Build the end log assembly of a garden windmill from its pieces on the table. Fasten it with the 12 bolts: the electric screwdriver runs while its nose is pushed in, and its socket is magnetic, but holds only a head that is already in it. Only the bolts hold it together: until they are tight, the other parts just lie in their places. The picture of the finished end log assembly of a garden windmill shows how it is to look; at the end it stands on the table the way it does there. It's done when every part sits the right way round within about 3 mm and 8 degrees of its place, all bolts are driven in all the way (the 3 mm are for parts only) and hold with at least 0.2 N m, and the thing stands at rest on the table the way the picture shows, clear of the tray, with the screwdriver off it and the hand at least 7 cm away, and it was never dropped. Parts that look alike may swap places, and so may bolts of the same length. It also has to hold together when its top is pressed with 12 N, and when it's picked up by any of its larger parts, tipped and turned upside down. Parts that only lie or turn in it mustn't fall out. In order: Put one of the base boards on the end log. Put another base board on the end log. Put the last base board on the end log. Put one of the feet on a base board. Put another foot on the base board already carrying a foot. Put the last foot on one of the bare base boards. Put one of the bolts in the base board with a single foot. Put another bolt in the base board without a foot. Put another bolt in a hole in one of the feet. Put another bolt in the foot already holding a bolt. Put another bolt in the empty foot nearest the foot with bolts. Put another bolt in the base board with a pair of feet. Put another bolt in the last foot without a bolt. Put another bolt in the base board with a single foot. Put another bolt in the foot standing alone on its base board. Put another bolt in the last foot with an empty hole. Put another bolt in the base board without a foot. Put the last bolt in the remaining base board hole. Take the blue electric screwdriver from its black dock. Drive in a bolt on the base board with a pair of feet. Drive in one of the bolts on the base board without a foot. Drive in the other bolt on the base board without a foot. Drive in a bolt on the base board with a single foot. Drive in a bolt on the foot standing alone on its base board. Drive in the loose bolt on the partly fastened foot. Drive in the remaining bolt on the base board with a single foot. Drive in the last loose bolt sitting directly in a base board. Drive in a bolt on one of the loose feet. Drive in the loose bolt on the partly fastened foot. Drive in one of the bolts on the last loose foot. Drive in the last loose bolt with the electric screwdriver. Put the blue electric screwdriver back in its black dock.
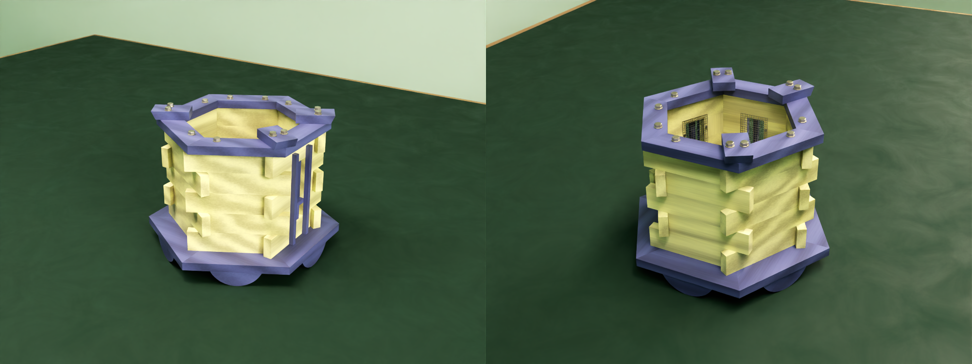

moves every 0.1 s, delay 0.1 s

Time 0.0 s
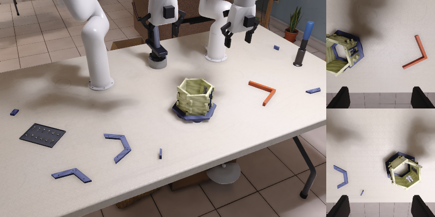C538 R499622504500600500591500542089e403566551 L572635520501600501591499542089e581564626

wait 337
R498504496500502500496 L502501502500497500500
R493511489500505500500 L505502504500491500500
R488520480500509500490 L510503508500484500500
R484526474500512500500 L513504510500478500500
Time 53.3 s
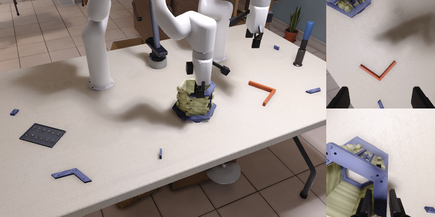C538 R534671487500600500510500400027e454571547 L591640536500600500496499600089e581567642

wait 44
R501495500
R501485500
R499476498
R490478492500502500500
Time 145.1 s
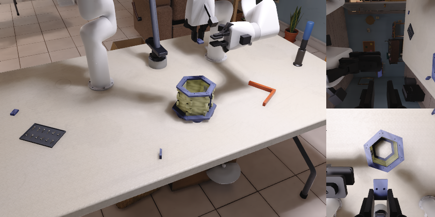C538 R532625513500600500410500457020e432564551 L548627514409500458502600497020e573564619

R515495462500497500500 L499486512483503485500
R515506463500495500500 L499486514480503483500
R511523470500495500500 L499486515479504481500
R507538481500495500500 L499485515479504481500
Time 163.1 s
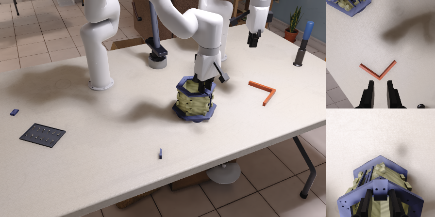C538 R540669492500600500418500442027e449571535 L591640535500600501495499600020e579566641

R499476496500501500500
R492477488500503500500
R481483478501507500500
R474488469501510500500
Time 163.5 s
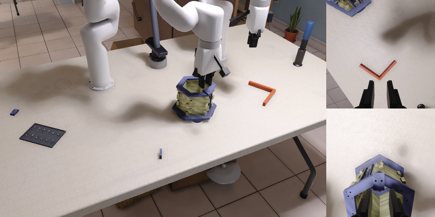C538 R538662490500600499417500444027e447570537 L591640535500600501495499600020e579566641

R468493464500512500503
R466497461500512500500
R465498460500512500500
R464500459500512500494
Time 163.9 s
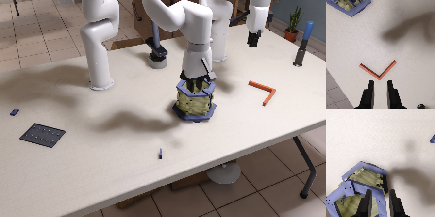C538 R527658476500600500410500457030e443569536 L591640535500600501495499600020e579566641

R463501458500513500494
R465502459500513500500
R468509462500512500495
R474522470500512500500
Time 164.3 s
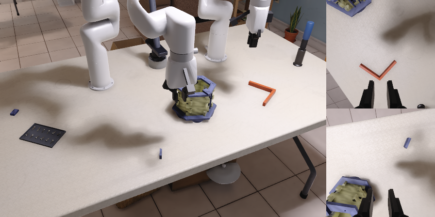C538 R512658459500600500403500474024e440569533 L591640535500600501495499600020e579566641

R478536476500512500500
R482543480500512500500
R484543482500512500500
R485545482500513500500
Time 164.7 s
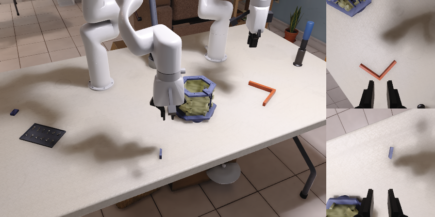C538 R503670448500600500400500491022e442571527 L591640535500600501495499600020e579566641

R487539484499511499500
R491529489499508499500
R493518492499505500500
R496510497
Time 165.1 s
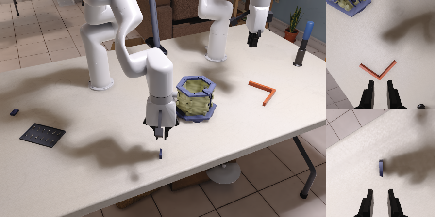C538 R497686441501600500400501507022e445576520 L591640535501600501495499600020e579566641

R499502499
hold
hold
hold
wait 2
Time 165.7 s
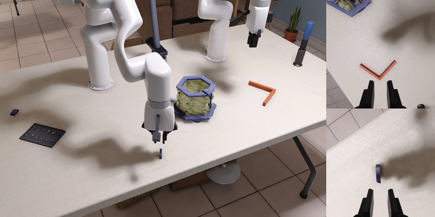C538 R496688440500600500400500508022e446577519 L591640535500600501495499600020e579566641

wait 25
R501504499500499500500
R502511498500496500500
R501517499500495500500
R500519500
